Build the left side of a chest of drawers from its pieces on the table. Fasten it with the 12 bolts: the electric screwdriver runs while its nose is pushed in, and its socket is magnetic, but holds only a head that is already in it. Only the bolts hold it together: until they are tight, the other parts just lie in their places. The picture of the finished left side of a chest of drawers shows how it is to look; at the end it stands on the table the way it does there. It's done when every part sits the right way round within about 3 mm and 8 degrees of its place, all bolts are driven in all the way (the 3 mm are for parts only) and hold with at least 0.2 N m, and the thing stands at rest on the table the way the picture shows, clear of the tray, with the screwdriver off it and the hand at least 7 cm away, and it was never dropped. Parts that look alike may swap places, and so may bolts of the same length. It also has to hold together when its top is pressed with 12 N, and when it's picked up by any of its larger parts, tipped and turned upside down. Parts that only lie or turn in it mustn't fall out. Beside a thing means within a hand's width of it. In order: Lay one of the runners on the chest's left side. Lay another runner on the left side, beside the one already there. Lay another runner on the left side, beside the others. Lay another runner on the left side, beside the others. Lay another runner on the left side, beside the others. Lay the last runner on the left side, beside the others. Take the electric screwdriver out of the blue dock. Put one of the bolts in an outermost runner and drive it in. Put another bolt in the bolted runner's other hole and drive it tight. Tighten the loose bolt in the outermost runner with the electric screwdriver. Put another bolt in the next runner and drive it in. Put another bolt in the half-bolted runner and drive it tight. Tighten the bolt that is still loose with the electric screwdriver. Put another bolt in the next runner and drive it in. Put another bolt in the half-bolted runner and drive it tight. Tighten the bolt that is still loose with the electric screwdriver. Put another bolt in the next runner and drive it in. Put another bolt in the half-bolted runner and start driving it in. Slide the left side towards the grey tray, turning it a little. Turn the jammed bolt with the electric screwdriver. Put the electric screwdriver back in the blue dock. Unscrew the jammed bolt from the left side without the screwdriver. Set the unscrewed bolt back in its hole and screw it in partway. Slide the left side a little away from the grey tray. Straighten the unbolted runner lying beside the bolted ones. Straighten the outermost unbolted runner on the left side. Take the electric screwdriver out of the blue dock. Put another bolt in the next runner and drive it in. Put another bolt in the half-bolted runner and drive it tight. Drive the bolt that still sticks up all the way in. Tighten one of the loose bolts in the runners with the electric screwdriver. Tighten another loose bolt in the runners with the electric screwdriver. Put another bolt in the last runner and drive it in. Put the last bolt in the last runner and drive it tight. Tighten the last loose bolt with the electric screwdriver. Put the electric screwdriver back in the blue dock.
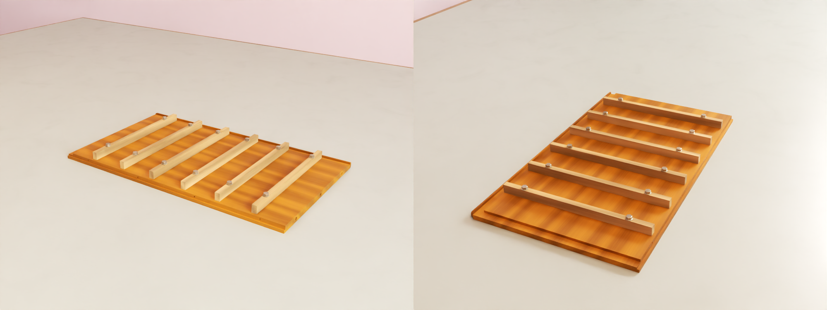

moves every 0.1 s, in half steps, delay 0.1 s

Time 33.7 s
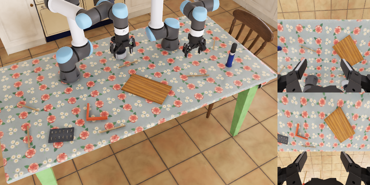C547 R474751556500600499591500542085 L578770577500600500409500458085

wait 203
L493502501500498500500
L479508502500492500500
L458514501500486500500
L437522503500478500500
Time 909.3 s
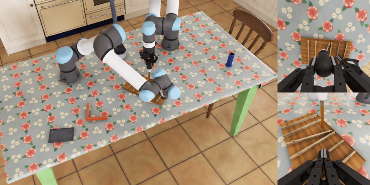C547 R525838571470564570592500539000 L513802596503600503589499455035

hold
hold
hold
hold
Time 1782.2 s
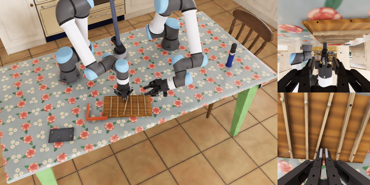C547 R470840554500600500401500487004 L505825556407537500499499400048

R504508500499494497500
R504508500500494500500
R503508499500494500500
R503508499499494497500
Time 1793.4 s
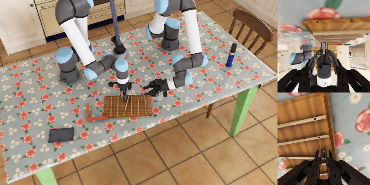C547 R470839555501600500526500596010 L505825556407537500499499400048

R500500500500606500500
R500500500500606500500
R500500500500608500500
R500500500500608500500
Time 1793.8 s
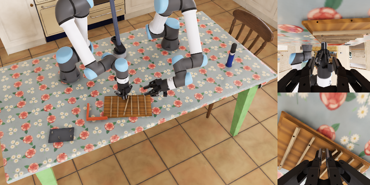C547 R470839555501600499588500547010 L505825556407537500499499400048

R500500500500606500500
R500500500500606500500
R500500500500604500500
R500500500501606498500
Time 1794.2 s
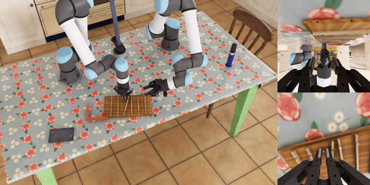C547 R470839555500600499595499468010 L505825556407537500499499400048

R500500500501606498500
R500500500500606500500
R500500500500606500500
R500500500500606500500
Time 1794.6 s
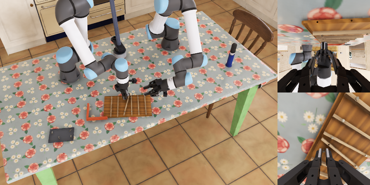C547 R470839555500600499542499409010 L505825556407537500499499400048

R500500500500606500500
R500500500500590500500
R500500500500548500500
R500500500500514500500
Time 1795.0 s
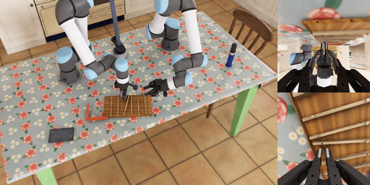C547 R470839555500600499473499404010 L505825556407537500499499400048

hold
hold
hold
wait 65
R500500500500500500503
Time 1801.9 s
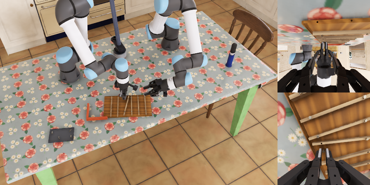C547 R470839555500600499471499404010 L505825556407537500499499400048

hold
R500502500500500500494
hold
hold
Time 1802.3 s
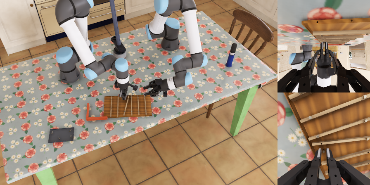C547 R470839555500600499471500404013 L505825556407537500499499400048

hold
hold
hold
R500502500
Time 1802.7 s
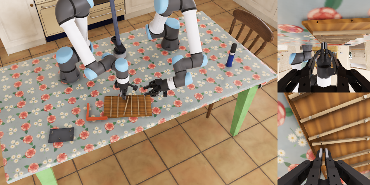C547 R470839555500600499471500404006 L505825556407537500499499400048

hold
R500504500
hold
hold
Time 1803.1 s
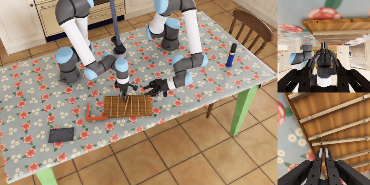C547 R470840555500600499471499404006 L505825556407537500499499400048

R500502500
hold
hold
hold
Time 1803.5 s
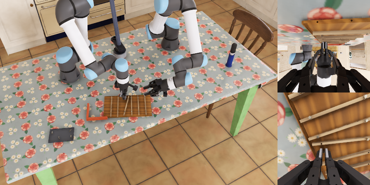C547 R470840555500600499471500404006 L505825556407537500499499400048

R500504500
hold
hold
hold
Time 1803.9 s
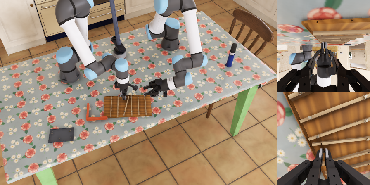C547 R470840555500600499471500404006 L505825556407537500499499400048

hold
hold
hold
hold
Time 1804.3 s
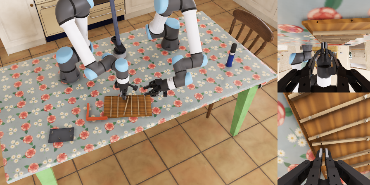C547 R470840555500600499472500404006 L505825556407537500499499400048

hold
hold
hold
hold
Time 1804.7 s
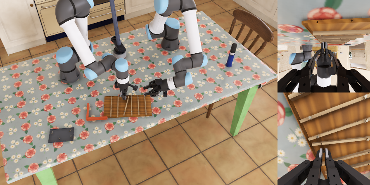C547 R470840555500600499472500404006 L505825556407537500499499400048

R500502500
hold
R500502500500500500495
hold
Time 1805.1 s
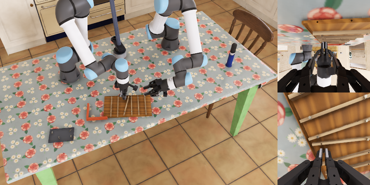C547 R470840555500600499472500404006 L505825556407537500499499400048

hold
hold
hold
hold
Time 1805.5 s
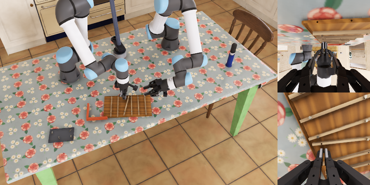C547 R470840555500600499472500404004 L505825556407537500499499400048

hold
hold
hold
hold
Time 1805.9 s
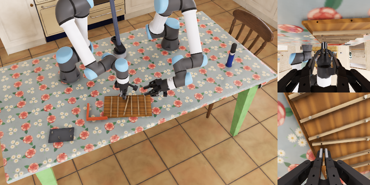C547 R470840555500600500472500404004 L505825556407537500499499400048

hold
hold
hold
hold
